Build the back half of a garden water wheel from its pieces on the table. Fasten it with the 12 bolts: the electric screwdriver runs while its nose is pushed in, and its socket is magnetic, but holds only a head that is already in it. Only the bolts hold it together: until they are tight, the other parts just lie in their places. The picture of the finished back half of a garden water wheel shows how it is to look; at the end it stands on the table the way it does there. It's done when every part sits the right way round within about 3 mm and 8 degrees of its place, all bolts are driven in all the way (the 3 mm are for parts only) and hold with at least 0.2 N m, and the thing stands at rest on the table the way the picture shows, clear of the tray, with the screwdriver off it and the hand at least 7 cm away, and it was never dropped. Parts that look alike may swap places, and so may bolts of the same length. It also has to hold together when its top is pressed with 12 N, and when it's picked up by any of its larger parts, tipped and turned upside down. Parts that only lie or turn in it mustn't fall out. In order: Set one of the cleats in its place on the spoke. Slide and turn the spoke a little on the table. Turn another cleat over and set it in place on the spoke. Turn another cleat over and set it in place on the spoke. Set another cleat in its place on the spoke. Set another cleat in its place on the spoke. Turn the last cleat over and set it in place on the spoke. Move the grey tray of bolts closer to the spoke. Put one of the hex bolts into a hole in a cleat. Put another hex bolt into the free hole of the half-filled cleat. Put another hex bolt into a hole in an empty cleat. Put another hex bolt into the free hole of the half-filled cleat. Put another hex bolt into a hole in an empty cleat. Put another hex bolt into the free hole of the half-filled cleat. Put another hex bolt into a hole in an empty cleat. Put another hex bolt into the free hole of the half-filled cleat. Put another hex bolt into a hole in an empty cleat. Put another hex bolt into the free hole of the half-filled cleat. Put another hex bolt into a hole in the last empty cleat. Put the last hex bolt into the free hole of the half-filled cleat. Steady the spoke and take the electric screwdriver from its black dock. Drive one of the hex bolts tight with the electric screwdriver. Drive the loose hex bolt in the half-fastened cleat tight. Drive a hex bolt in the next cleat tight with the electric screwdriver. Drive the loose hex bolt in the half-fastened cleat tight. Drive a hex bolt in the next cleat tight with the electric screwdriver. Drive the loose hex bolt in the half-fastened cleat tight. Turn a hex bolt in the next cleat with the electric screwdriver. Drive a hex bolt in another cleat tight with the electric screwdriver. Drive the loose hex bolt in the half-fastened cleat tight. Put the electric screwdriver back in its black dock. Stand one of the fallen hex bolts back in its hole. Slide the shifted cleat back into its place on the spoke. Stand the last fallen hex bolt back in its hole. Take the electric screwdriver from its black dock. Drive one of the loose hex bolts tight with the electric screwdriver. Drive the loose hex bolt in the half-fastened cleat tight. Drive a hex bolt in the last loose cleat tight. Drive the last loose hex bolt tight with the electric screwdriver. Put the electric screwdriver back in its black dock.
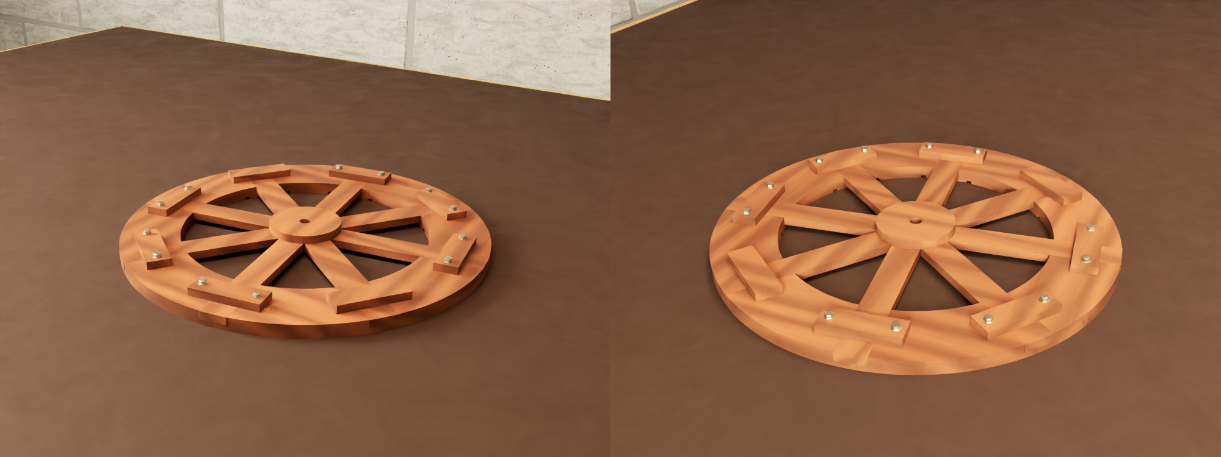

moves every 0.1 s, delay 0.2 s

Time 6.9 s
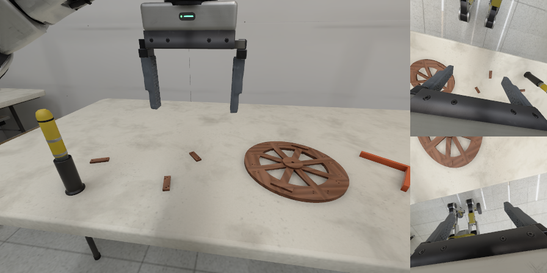C528 R581519304500600500599500488110e607483239 L497524320500600501401499513110e435502303 E508527

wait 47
L499502502
L499504505e497499499
L496508510e494497497
L492510513e491497496
L484512515e485497495
L476512517e478496492
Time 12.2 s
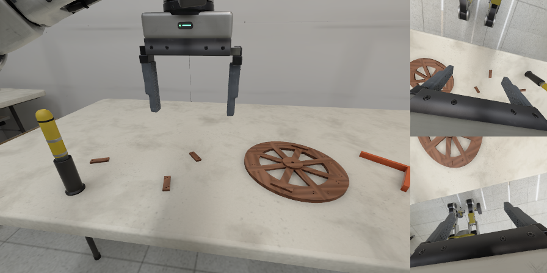C528 R581519304500600500599500488110e607484239 L495528324499600500401499513110e433501302 E508527

L468511516e474494488
L464509513e472497487
L462507511e472500488
L462506512e475501488
L466504511
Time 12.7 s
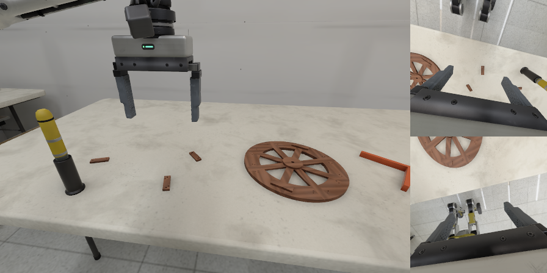C528 R581519304500600500599500488110e607483239 L475533333500600500401500513110e419500296 E508527

L472503509
L479502506
L486501504
L493501502
hold
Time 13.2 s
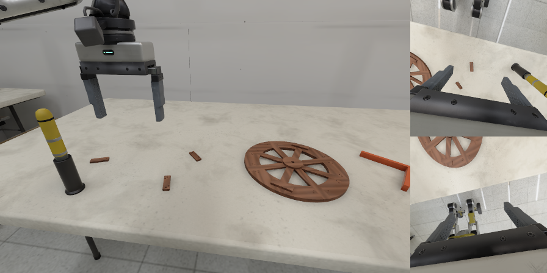C528 R581519304500600500599500488110e607483239 L463535336500600501401500513110e411502293 E508527

hold
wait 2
E494509
E479532
E460562
E445584
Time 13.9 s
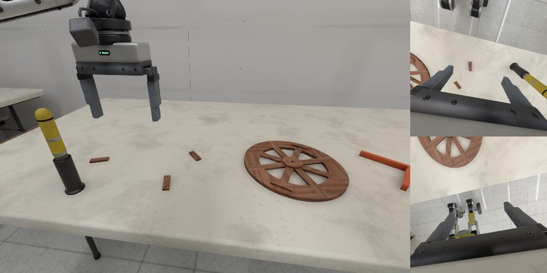C528 R581519304500600500599500488110e606483239 L463535336500600500401499512110e410502292 E507529

E443587
E456567
hold
hold
hold
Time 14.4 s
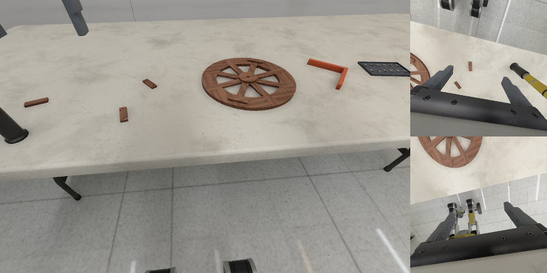C548 R557512321500600500600500510110e596477263 L435528327499600500400499490110e393496272 E492552

hold
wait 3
R500499500 L500499500
R500496500e500495500 L500495500e500493499
R500490500e501489500 L500490500e500487499
R500485500e501484500 L500485499e499484499
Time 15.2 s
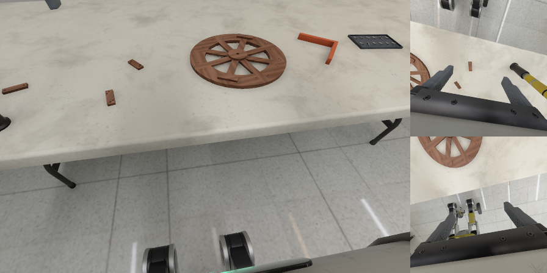C553 R553508324500600500599500516110e596473269 L431524322499600500401499484110e393491265 E491553

R500481500e500480500 L499481500e499481500
R500477500e500476500 L499476500e500476500
R500473500e500472500 L500473500e500472500
R500469500e501469500 L501470500e500469500
R500466500e502464501 L500467500e498466501
